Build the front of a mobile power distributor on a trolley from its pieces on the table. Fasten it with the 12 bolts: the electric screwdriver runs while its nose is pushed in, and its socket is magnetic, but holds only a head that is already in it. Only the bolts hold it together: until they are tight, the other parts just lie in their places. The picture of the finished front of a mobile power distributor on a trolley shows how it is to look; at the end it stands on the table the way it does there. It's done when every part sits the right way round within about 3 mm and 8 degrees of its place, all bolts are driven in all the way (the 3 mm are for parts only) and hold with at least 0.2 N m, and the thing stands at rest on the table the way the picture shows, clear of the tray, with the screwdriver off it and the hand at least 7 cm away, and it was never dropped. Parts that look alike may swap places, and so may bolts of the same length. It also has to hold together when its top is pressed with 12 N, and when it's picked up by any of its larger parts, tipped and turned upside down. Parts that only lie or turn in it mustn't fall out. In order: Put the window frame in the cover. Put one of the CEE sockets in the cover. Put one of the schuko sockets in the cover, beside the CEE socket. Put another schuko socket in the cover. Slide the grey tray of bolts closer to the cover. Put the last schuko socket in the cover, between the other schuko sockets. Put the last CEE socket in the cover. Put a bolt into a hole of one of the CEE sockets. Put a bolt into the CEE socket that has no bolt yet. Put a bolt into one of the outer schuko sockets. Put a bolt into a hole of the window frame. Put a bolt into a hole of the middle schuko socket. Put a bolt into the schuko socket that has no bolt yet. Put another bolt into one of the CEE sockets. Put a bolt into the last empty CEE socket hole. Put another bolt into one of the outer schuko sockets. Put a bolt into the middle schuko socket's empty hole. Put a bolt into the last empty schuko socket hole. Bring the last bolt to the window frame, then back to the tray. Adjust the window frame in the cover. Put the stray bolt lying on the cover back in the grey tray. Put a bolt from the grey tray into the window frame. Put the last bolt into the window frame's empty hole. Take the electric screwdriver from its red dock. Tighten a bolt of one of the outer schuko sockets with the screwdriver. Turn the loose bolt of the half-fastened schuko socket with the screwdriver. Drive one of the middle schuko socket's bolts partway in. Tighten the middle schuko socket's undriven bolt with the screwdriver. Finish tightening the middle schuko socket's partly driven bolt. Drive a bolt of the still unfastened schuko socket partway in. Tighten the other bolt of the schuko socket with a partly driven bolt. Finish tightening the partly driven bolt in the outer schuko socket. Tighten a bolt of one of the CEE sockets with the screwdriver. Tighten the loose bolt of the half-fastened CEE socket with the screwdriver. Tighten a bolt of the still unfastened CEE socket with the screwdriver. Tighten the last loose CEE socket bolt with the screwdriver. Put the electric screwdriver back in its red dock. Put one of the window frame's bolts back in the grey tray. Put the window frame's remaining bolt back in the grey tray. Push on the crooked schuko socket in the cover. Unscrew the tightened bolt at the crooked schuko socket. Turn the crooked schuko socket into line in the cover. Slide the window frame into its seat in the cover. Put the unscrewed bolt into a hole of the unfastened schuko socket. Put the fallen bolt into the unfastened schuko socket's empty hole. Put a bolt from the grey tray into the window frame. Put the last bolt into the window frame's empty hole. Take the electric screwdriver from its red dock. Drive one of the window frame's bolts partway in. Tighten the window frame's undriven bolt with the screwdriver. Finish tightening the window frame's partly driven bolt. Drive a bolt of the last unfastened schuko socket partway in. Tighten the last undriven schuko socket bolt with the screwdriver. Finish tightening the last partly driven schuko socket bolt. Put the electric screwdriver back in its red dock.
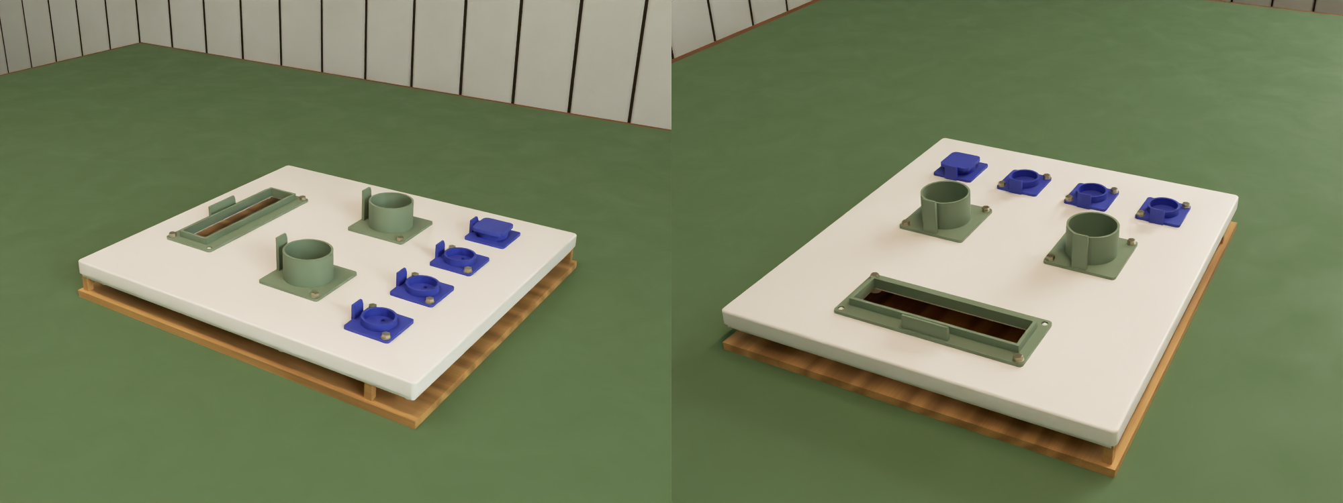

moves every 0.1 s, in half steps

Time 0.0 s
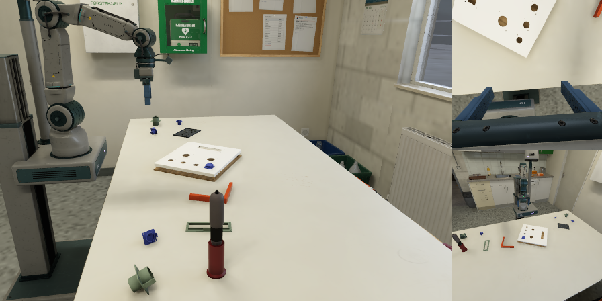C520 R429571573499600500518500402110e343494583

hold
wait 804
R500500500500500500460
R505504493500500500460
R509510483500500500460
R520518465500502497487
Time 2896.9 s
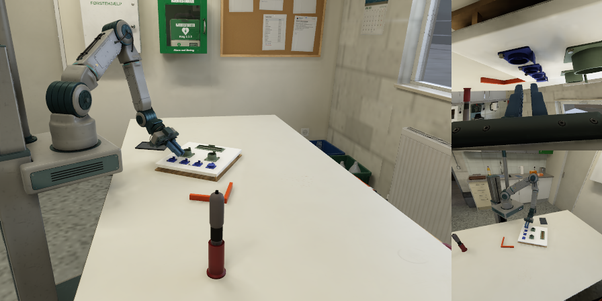C520 R459627575571552452557499582012e394511605

R510506491500498500500
R520514484
R529520479500496500500
R531522477
R528520477500496500500
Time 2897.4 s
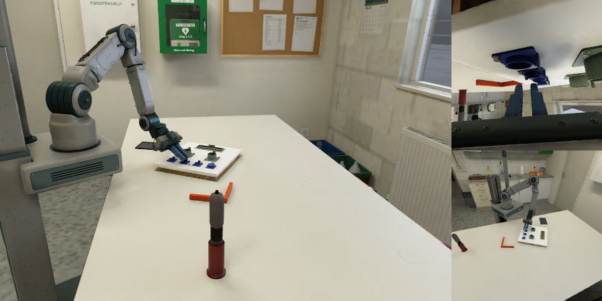C520 R463631571571552453555500583012e398516606

R520518484
R515514489
R512508495
R509504498
R504502499
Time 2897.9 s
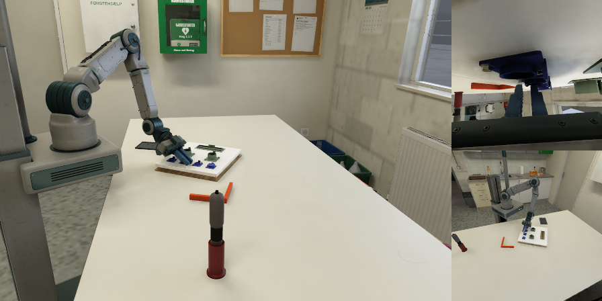C520 R468634568572552454554499584012e400520608

hold
hold
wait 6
R500502500
hold
R501502501
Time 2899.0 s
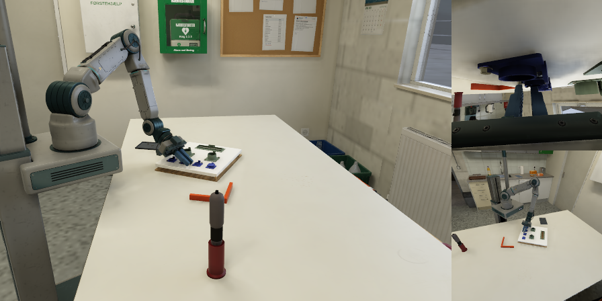C520 R468635568572552454554499584012e401520608

R503502500
hold
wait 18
R497502500
hold
hold
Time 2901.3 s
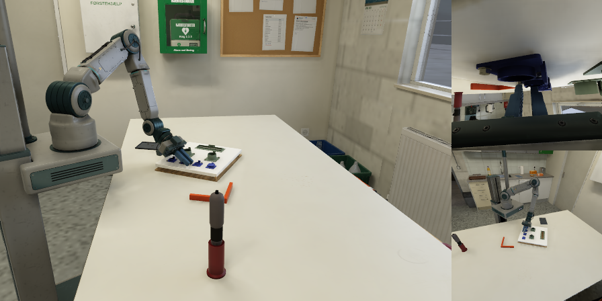C520 R468635568572552454554499584012e401520608

hold
hold
hold
hold
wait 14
R500502500501500501488
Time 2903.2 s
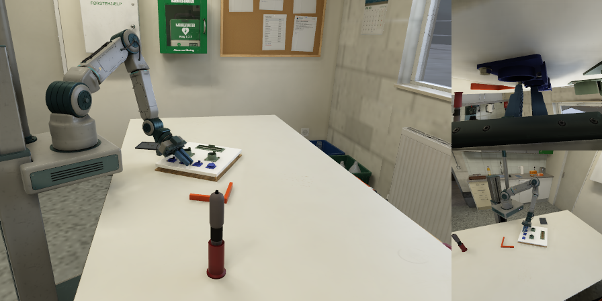C520 R468635568572551454554499584012e401520608

hold
hold
R500502500500500500500
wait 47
R500498500
R500494500
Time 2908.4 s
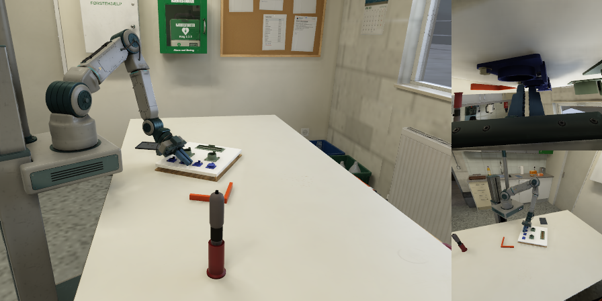C520 R468635568572552454554499584006e401520608

R500486500501502501500
R500482500503506503500
R500480497507516507500
R499480496512528513500
R496486493519540521500
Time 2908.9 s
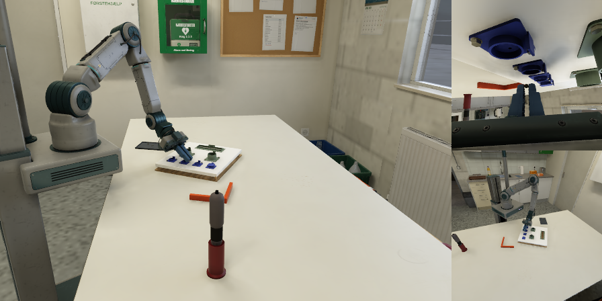C520 R468630568564558449563498577006e404511602

R495494491525552524500
R495498494530558524500
R496498496533560524500
R494498497535560520500
R496500498539560516500
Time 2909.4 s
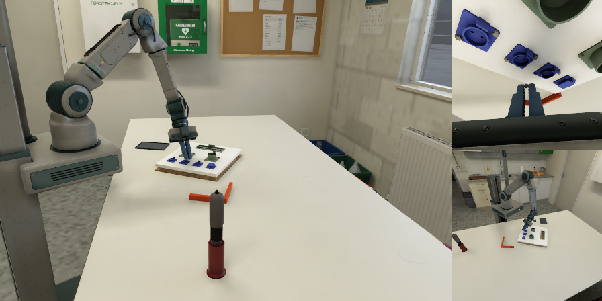C520 R467629567527579445591498542006e423500581

R496500501539562510500
R499498501541562506500
R500496503541560503500
R503496503541560497500
R504494504540562493500
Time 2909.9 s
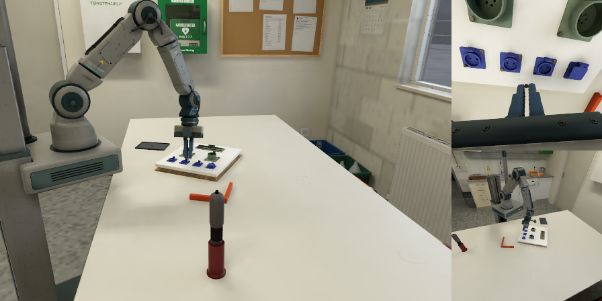C520 R467628567497597474599498483006e433493560

R506494503539562489500
R507494502537560485500
R511494503535558482500
R511500503532554481500
R510508502525546483500
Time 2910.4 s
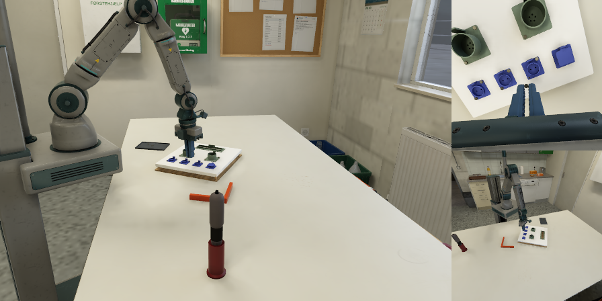C520 R469626568506600506576499435006e433488545

R507518499518532487500
R504526499510520491500
R503526497506512495500
R500520500
R500510500
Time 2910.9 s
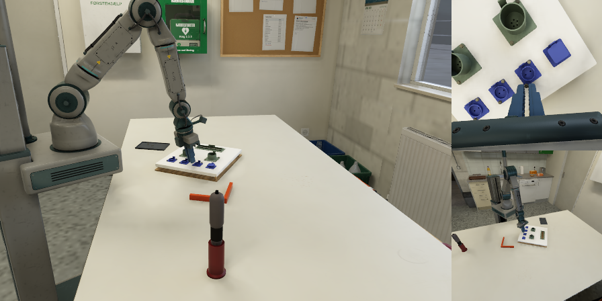C520 R471632568516598513562501422006e437491544

hold
hold
hold
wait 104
R500504500499500501500
R499508499497500503500
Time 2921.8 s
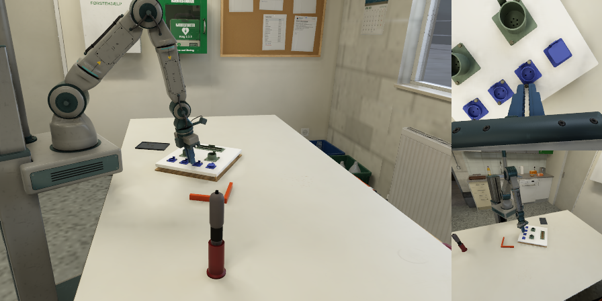C520 R471632568515598513563500422006e438492544

R499508499
R499506501
R499504501
R500504500
R501502501
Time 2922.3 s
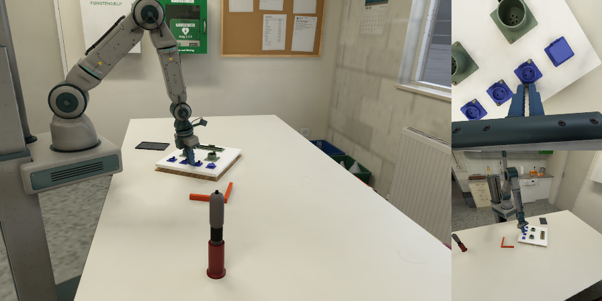C520 R470634568514598512563500422006e439493545

hold
hold
R499500499
hold
hold
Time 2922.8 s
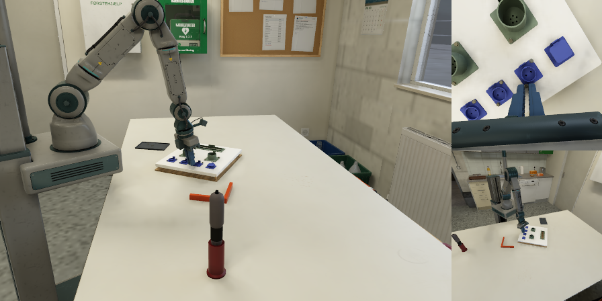C520 R470634568514598512563500422006e439493545

R500502500
R500504500
hold
hold
hold
